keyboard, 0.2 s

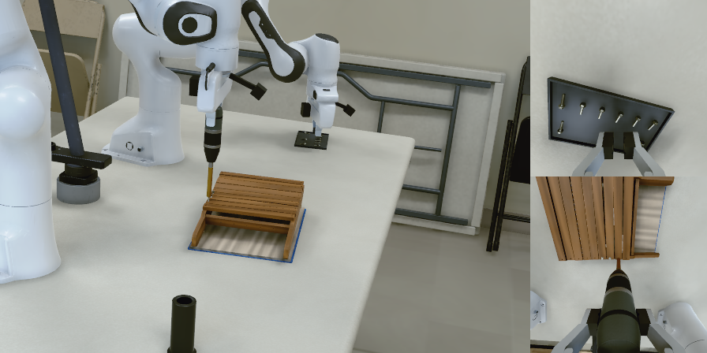R -71 496 1723, 0 100 0, -14 0 -99, 37. L 211 712 2412, 0 100 0, 17 0 -99, 10. Camera 751, 3 34 94, 100 -8 0

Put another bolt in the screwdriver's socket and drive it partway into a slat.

R> f2 x35
